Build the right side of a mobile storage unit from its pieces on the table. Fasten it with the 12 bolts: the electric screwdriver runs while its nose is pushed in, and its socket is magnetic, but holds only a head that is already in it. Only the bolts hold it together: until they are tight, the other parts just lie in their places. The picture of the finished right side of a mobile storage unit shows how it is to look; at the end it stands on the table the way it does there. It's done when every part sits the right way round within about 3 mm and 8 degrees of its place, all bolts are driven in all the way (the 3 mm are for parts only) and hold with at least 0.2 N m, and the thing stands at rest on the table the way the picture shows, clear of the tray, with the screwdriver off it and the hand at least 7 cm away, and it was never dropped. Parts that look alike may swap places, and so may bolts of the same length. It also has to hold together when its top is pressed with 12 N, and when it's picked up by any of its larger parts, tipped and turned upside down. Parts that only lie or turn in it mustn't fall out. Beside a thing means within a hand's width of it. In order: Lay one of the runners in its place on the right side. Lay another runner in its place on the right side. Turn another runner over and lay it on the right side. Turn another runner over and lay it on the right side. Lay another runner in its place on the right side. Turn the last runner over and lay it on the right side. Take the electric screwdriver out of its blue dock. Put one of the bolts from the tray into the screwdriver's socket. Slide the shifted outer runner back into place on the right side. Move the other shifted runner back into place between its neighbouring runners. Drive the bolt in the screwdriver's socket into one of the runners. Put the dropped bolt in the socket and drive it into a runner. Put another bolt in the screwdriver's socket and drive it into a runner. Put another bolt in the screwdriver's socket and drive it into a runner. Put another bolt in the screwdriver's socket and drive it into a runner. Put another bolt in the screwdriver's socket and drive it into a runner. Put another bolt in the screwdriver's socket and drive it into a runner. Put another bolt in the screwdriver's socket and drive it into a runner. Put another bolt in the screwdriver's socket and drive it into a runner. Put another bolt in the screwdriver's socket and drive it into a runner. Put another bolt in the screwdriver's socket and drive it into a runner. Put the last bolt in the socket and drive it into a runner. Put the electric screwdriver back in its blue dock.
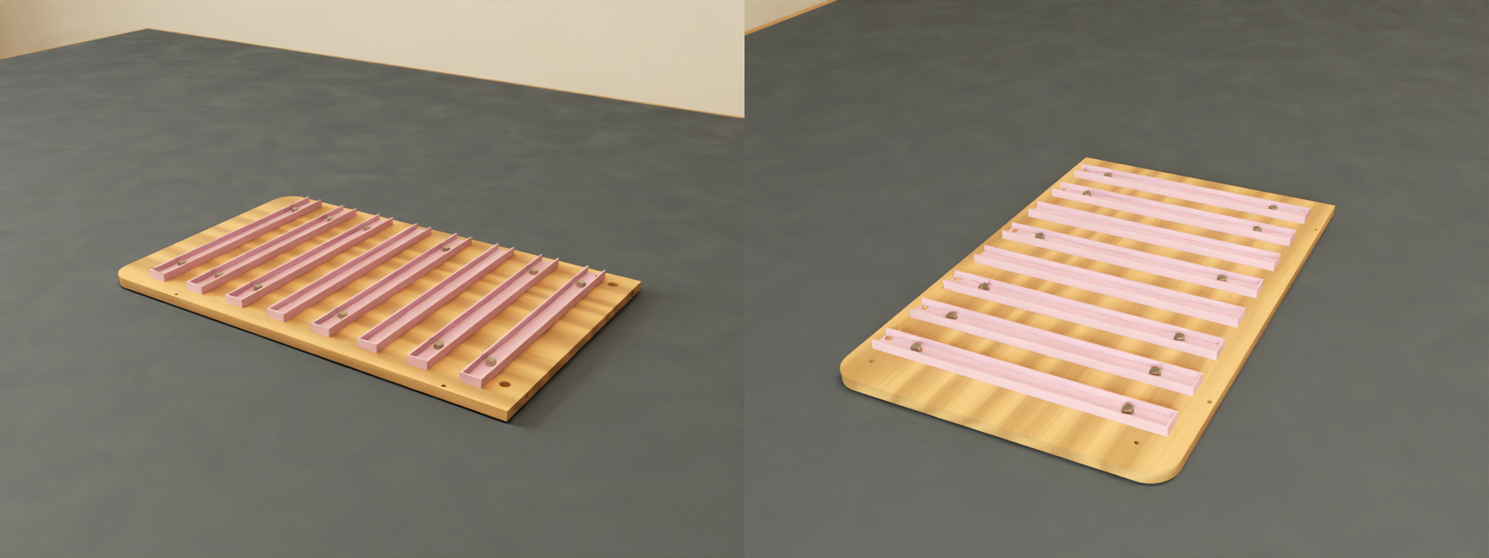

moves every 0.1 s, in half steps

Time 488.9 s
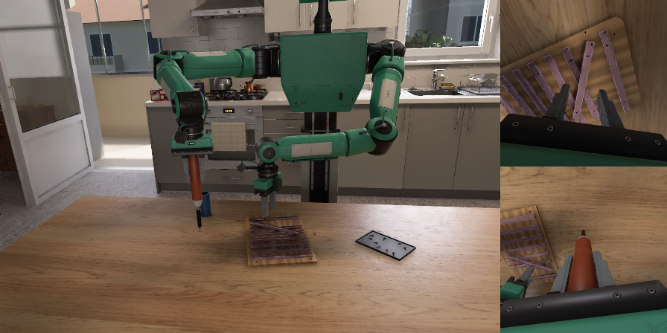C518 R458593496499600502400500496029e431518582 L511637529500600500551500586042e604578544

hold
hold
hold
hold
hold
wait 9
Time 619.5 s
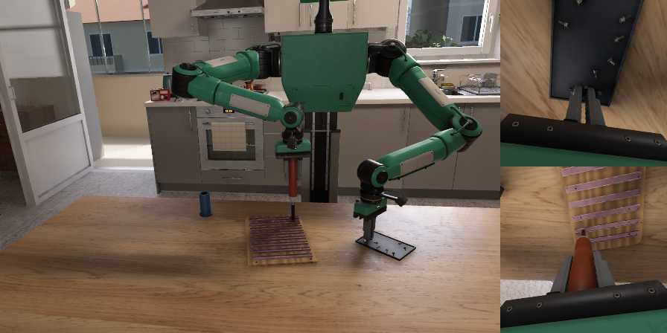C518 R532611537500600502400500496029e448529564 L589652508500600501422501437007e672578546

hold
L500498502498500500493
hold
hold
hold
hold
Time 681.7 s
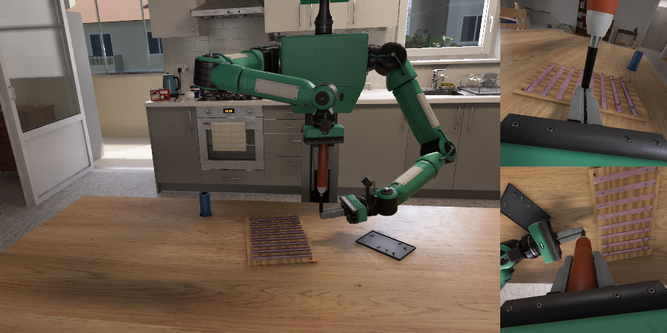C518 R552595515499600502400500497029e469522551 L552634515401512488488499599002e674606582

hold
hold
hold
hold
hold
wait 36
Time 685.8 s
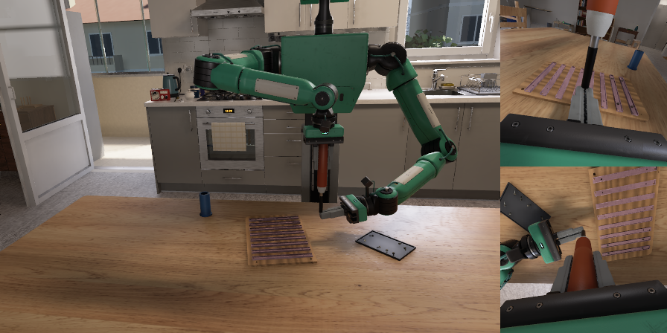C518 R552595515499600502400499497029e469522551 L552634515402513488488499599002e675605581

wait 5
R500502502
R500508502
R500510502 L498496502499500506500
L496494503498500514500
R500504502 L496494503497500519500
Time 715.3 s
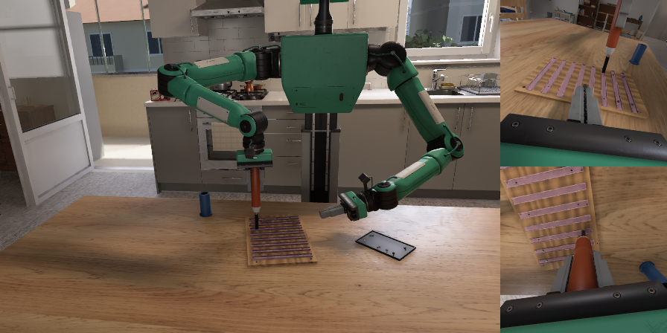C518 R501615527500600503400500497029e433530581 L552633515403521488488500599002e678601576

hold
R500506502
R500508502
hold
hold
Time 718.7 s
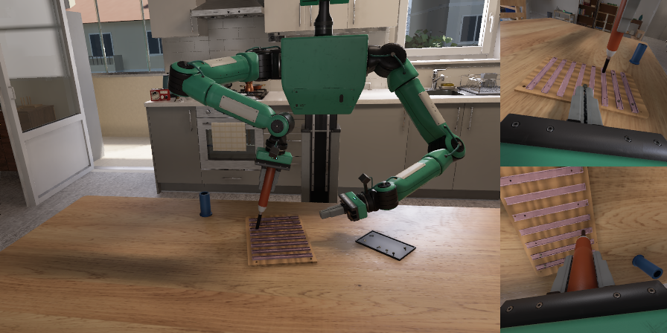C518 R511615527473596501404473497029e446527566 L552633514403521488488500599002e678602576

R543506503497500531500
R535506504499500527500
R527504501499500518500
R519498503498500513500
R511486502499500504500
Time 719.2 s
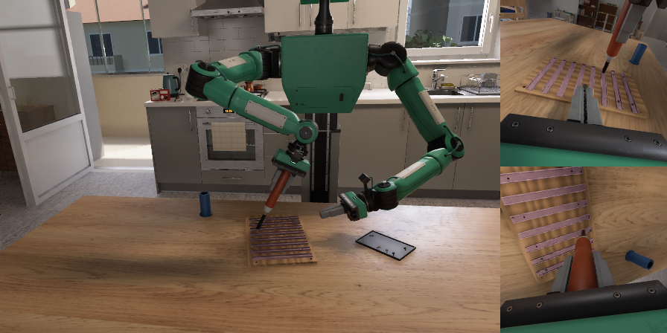C518 R518617527455589501411455498029e462528554 L552634515403521488488500599002e678601576

R506464501499500494500
R508436499501500484500
R513418494501500471500
R523414490499498460500
R530420485500500453500
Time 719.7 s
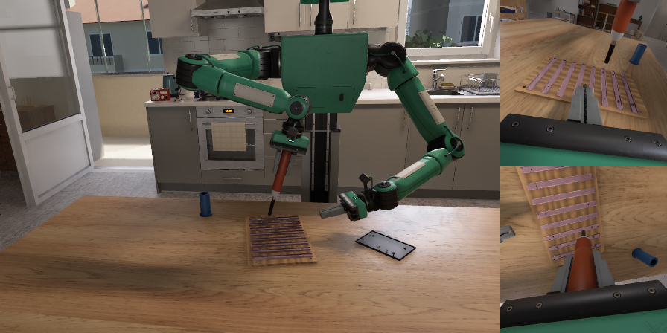C518 R521601526474596501404474497029e453522560 L552633515403521488488500599002e678601576

R539432481500500455500
R555442476500500464500
R579452474500500478500
R599464476
R604482482
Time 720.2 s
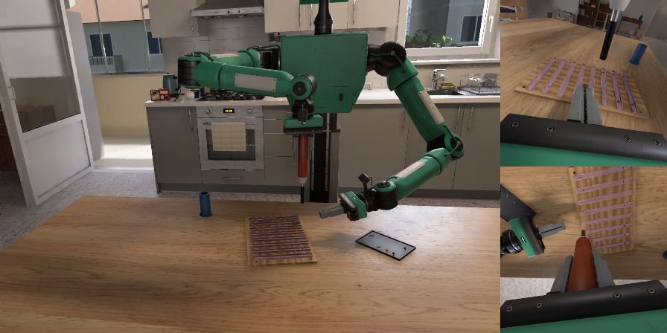C518 R541587519500600502400500497029e455521559 L552634515403521488488500599002e678601576

R589500486
R557512492
R528514497
R508508501
hold
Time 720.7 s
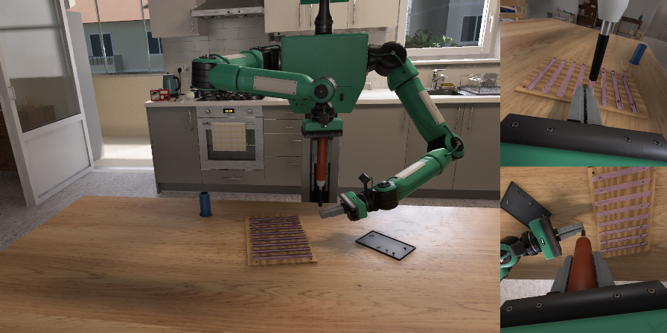C518 R552590517500600501400500497029e467523552 L552634515403521488488500599002e678601576

hold
hold
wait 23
R500498500
R501502494
R503508491
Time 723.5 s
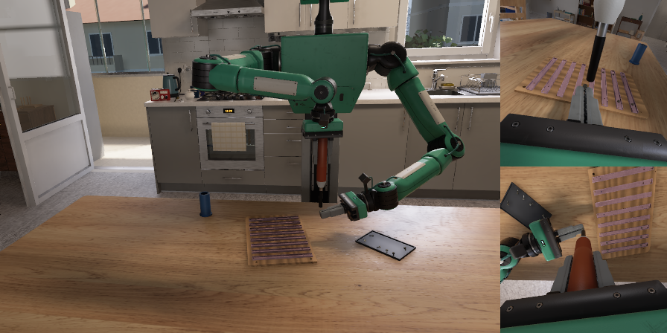C518 R552591516500600501400500497029e467523552 L552634515403521488488500599002e678601576

R501510494
R500508498
L500496502
hold
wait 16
R500500502
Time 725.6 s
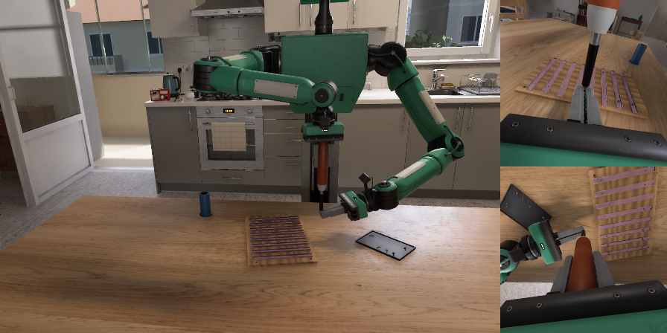C518 R552593515500600501400500497029e468524551 L552633515403521488488500599002e678601576

R500504502
R501506504
R500508502
R498510502
R498510502 L498494502498500502500
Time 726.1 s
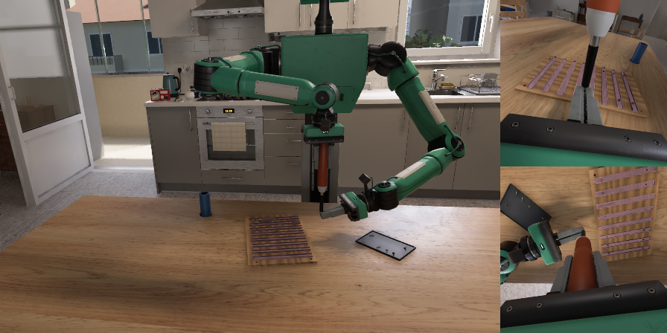C518 R553594515500600502400500497029e468525551 L552634515403522488488500599002e678601576

L496492503498500511500
L496492503498500521500
L497494505496500525500
L497494505496500525500
L496494503497500517500
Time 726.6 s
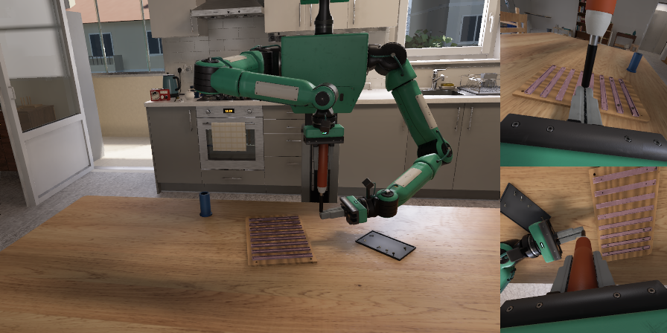C518 R552595515500600502400500497029e468525551 L552634515401507488488500599001e671608585

L498496502499500506500
R500500502 L500496502501500494500
R500494502 L503496504501500484500
Re502492500
Le506492487
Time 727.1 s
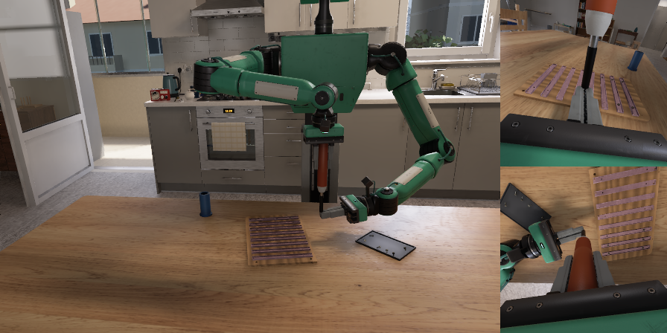C518 R553594515500600502400500497029e468525551 L552634515401512488488500599002e673605583

Re502500500 L499500504500500500500
Le503508493
R500492500e502494500
L501500504e501508496
Re502494500
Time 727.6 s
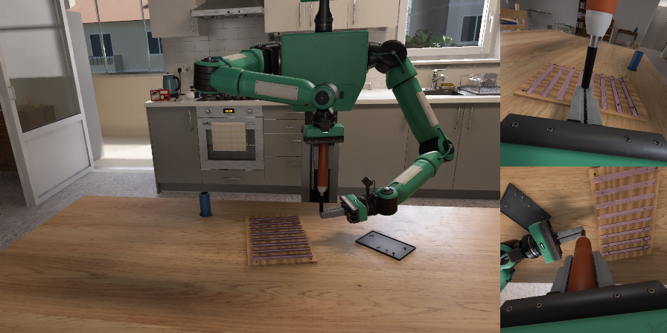C518 R552594515500600502400500497029e468525551 L552633515401512488488500599002e673605582

Le503510493
Re502492500
Le503510493
Re502492500
Le501510496
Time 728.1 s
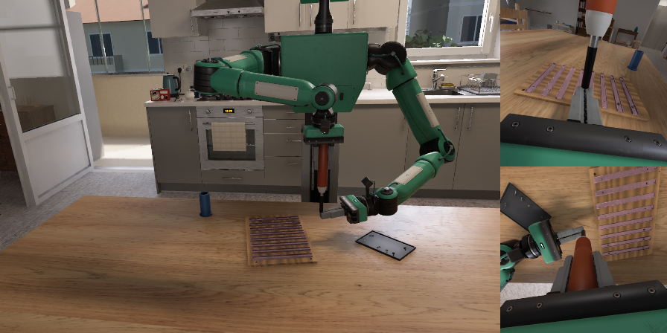C518 R552595515500600502400500497029e468525551 L552634515402512488488500599002e674605582

Re502494500
Le503510493
Re502492500
Le503510493
Re502494500
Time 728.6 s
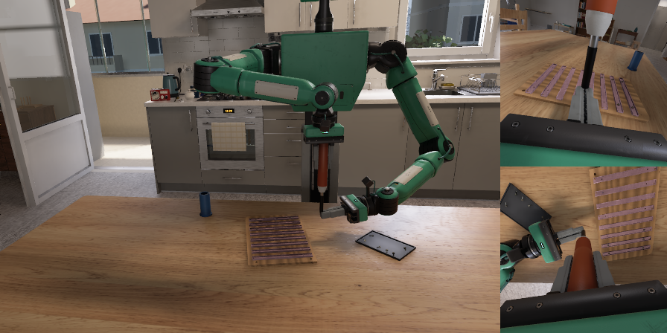C518 R552594515500600502400500497029e468524551 L552633515401512488488500599002e673605582

Le503510493
Re502492500
Le501510494
Re502492500
Le503510493
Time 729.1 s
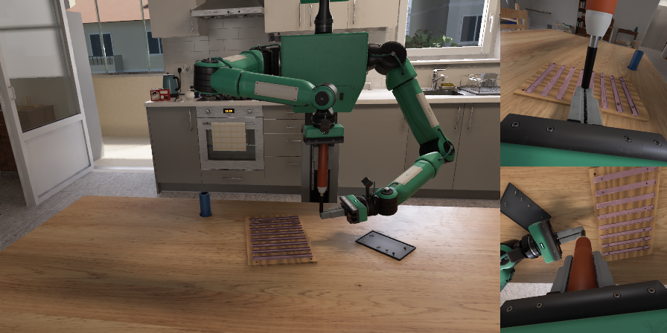C518 R552595515500600502400500497029e468525551 L552634515402512488488500599002e673605583

Re502494500
Le503510493
Re502492500
Le501510494
Re502492500
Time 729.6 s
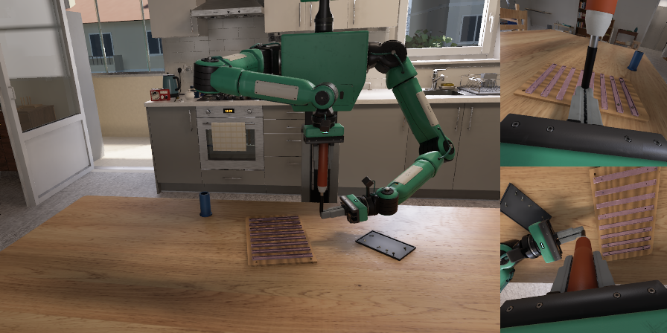C518 R552594515500600502400500497029e468524551 L552633515401512488488500599002e673605582

Le503510493
Re502494500
Le503510493
Re502492500
Le501510494
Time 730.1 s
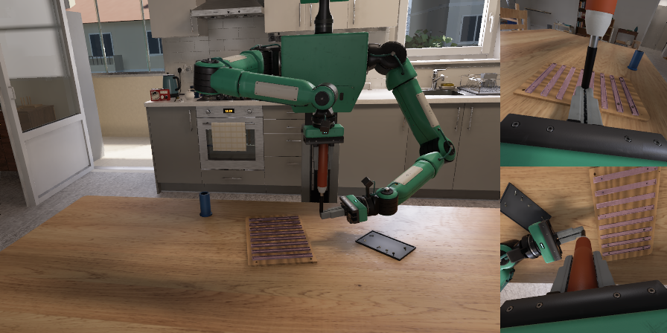C518 R552595515500600502400500497029e468525551 L552634515402512488488500599002e674605582

Re502492500
Le503510493
Re502494500
Le501510494
Re502492500
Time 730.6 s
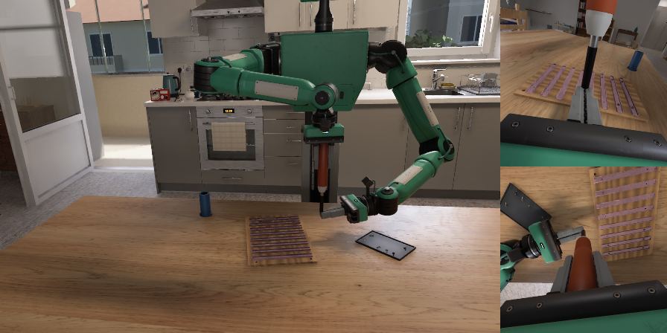C518 R552594515500600502400500497029e468525551 L552633515401512488488500599002e673605582

hold
hold
hold
hold
hold
hold
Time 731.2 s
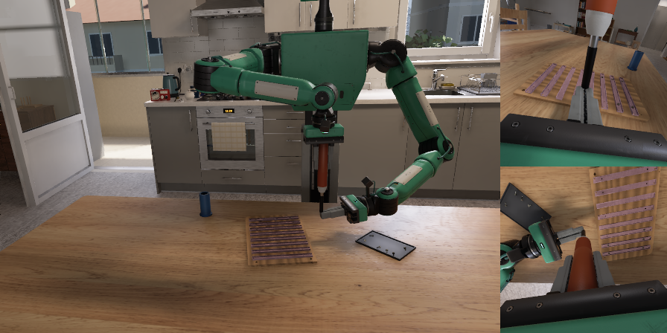C518 R552594515500600502400500497029e468524551 L552634515401512488488500599002e673604583

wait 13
L498498502500500500514
L498498502500500500512
hold
hold
hold
hold
hold
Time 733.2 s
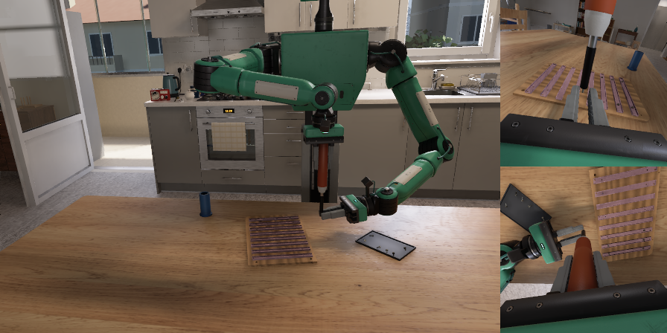C518 R552594515500600501400500497029e468524551 L552634515401512488488500599014e673604583

R495492505 L509498503501500496500
R490486510 L521496504505500493496
R476494523 L529494503517498481500
R462512537500498500500 L533496500531494466500
R454526541 L532500496536490461500
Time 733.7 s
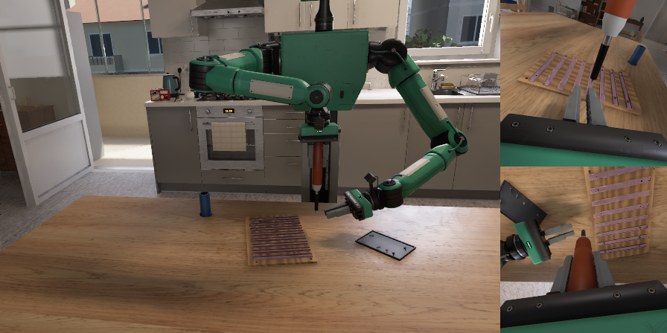C518 R548595519500600501400500497029e463524554 L557633515404527488485490598010e683594573

R458530538 L528504497534488464500
R460532536 L524504498533488466500
R463530533 L524502498531488466500
R470524528 L522504498529486469500e489410425
R476520523 L518504497525484469500
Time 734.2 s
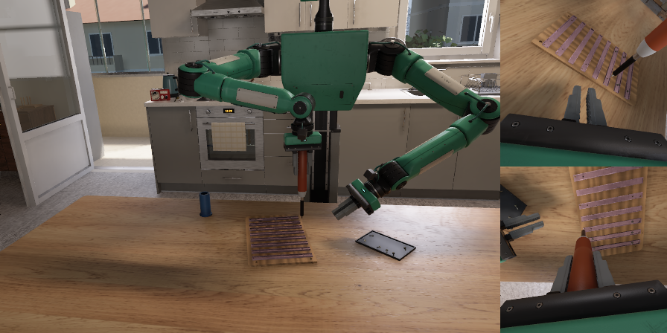C518 R538603527500600501400500496029e454528560 L563635513419557490468470590010e688563547

R477518520 L516506499525484469500
R481518520 L518506497528480465500
R485518517 L525510494533470456500
R490514510 L527508489534462449500
L529508489533456445500
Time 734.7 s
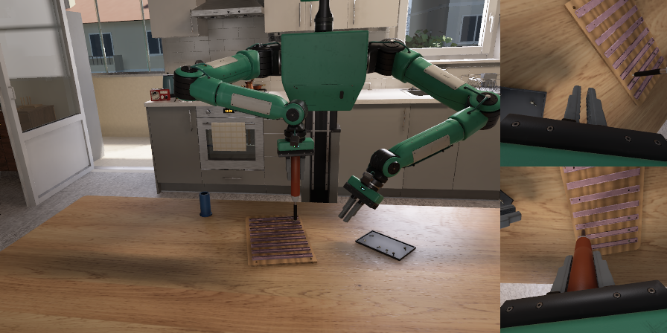C518 R534608531500600501400500496029e450531564 L569637511446584493437465570010e683559541

L529512493529454446500
R498496502 L532514494525450447500
L533516494521448448500
L533518494515444449500
L535522492512442461500
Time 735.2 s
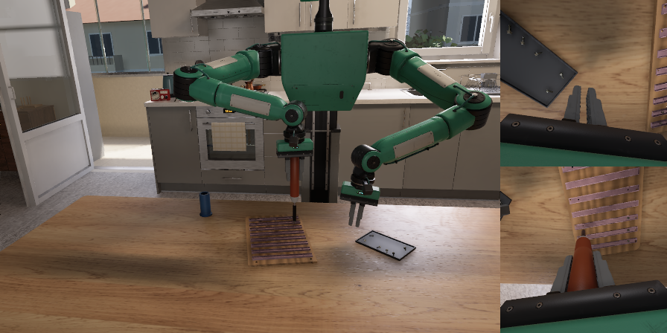C518 R533609531500600501400500496029e449531564 L578641509492600499404493527010e668557533

L541530491507440481500
L539536493501452496500
L526534497500474500500e506512509
L511524502500492500500
hold
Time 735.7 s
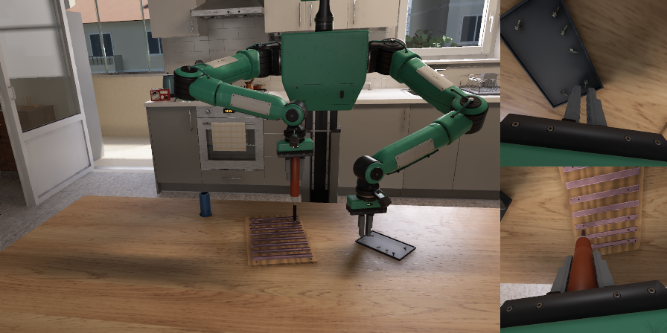C518 R533609531500600501400500496029e449531564 L585649507500600501400500493010e667560534

R498498502500500498500
hold
hold
hold
hold
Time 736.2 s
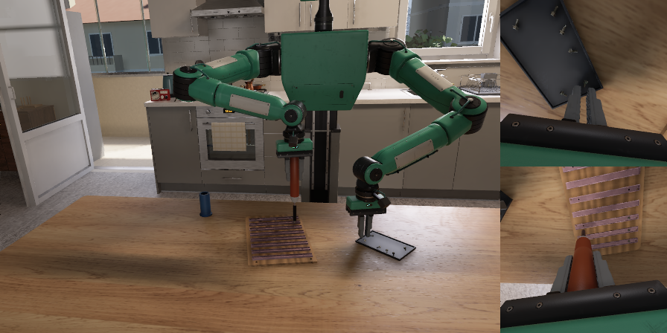C518 R533609531501600501400501496029e449531564 L585649507500600501400500493010e667560534

hold
hold
hold
hold
hold
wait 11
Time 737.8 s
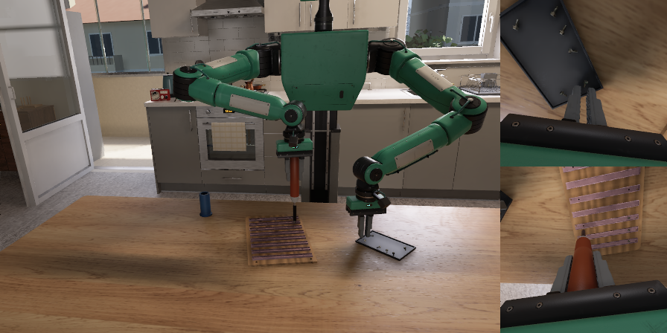C518 R533609531501600501400501496029e449531564 L585649507500600501400500493010e667560534

hold
hold
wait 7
R500498500 L502498498
R499502494 L502500487500496500500
R498506490 L501502482
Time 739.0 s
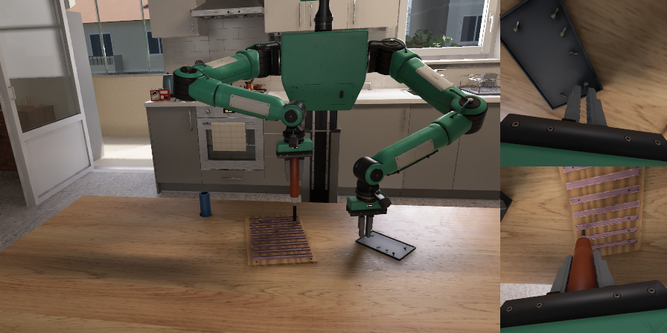C518 R533609530501600501400501496029e449531564 L585650506500600501400500492010e667560534

R498506488 L498506486
R499504492 L499508494498500500500
R500502498 L500508500
R500500500 L503506504
hold
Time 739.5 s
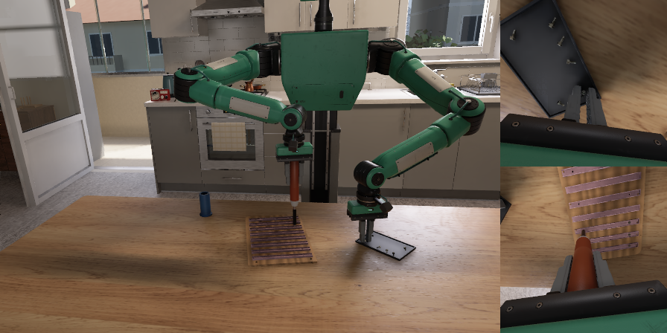C518 R533611528501600501400501496029e450532564 L585652504500600500400500492010e666561534

L500500502
L500498502500500500497
L500498502
hold
hold
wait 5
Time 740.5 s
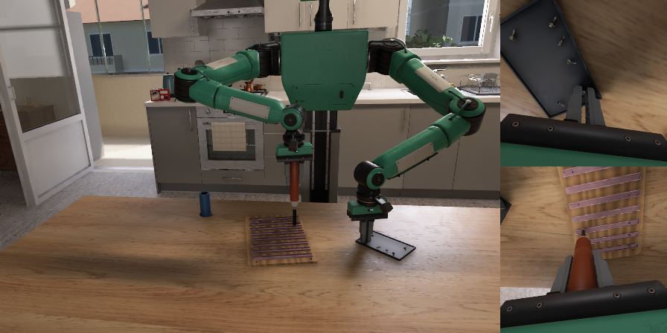C518 R533611528501600501400501496029e450532564 L585652504500600500400500492007e666561534

L502494498
L503488493
L506492489
L506500489
L505504493
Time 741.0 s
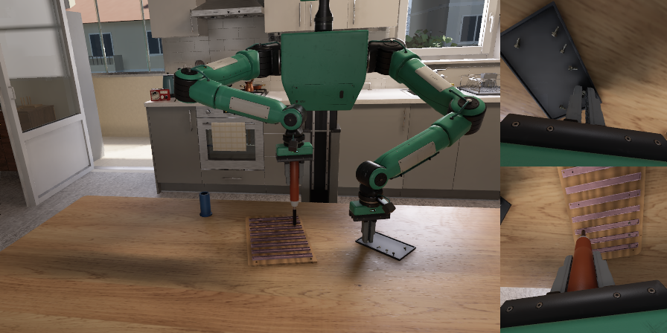C518 R533611528501600501400501496029e450532564 L586651501500600500400500492007e666561534

L502500500500500500504
hold
hold
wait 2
L499494506
L500490510
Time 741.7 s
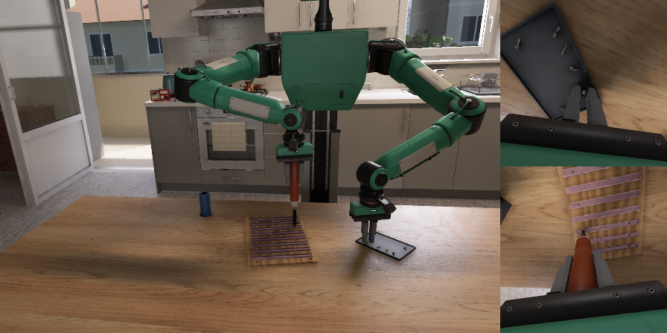C518 R533611528501600501400501496029e450532564 L586651502500600500400500492011e666561534

L498488514
L500492514
L500496512
hold
hold
